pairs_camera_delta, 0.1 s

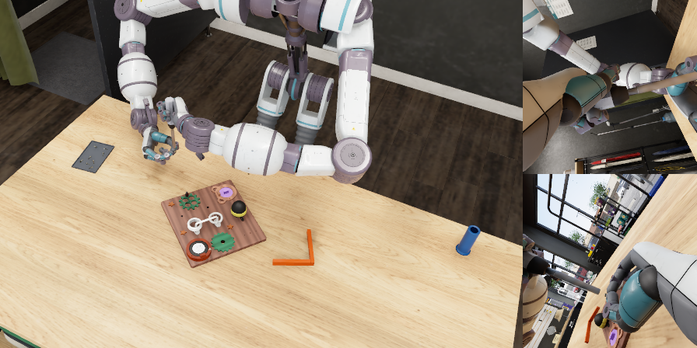R -298 -70 1792, 89 32 -33, -46 69 -57, 0, tips 24 50 133, 28 66 136, 9 55 84. L -357 -197 1683, -94 -2 35, -22 80 -56, 0, tips 82 -119 97, 31 -41 81, 7 -45 72. Base. Camera 2149, 5 -69 -72

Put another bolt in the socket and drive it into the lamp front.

R: position x=+0 y=+0 z=+0 thumb thumb_x=+1 thumb_y=+2 thumb_z=-1 index index_x=+0 index_y=-3 index_z=-2 middle middle_x=+0 middle_y=+0 middle_z=+1 | L: position x=+1 y=-2 z=+1 rotation rx=-0.1 ry=+0.2 rz=-0.2 thumb thumb_x=+2 thumb_y=+1 thumb_z=+1 index index_x=+0 index_y=-3 index_z=-3 middle middle_x=+0 middle_y=-4 middle_z=-4 | base forward=+0 left=+0 turn_left=+0.0
